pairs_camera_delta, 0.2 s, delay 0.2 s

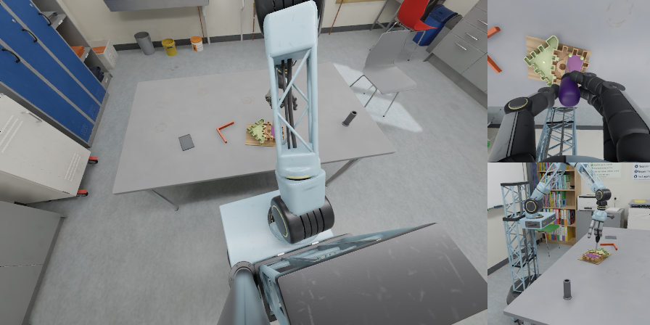R 191 -325 929, -1 59 80, 100 -7 6, 27, tips 0 -26 175, 30 10 177, 0 24 177, -30 95 176. Base. Camera 877, 0 -48 -88

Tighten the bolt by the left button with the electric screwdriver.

position x=-2 y=-8 z=-2 rotation rx=+6.4 ry=+1.1 rz=-0.6 grip=-15 thumb thumb_x=+0 thumb_y=+24 thumb_z=-10 index index_x=+0 index_y=-13 index_z=-6 middle middle_x=+0 middle_y=-22 middle_z=-8 ring ring_x=+0 ring_y=+0 ring_z=+0 | base forward=+0 left=+0 turn_left=+0.0
